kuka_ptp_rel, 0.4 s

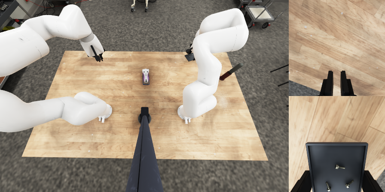R joints 27 34 -44 109 31 50 -146, 591 -447 71, 0 0 -100, 92 38 0, 78. L joints 26 -33 -20 140 -11 72 -139, 378 317 261, 0 0 -100, -46 89 0, 12. Camera -104 1 782, 36 1 -93, 1 -100 0

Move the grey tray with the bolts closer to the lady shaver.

R: PTP_REL {A1 9.33, A2 -5.88, A3 -1.98, A4 4.92, A5 -4.05, A6 -0.66, A7 4.95}
R: GRIP(60.0)
